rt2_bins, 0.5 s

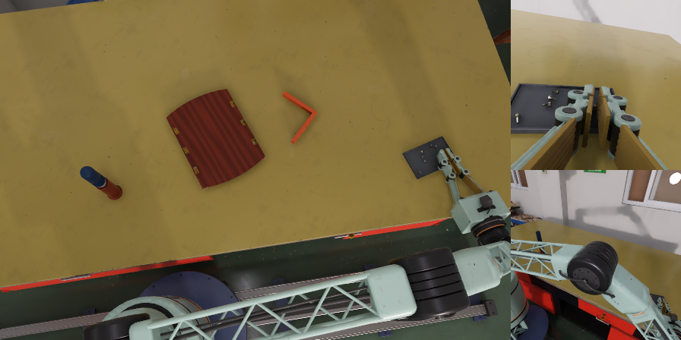R 441 -953 25, 96 10 -27, 11 -99 0, 6. Base. Camera 107 -308 1235, 30 -3 -95, -13 -99 -1

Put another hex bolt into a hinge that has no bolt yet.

0 129 129 136 127 129 129 255 128 128 128
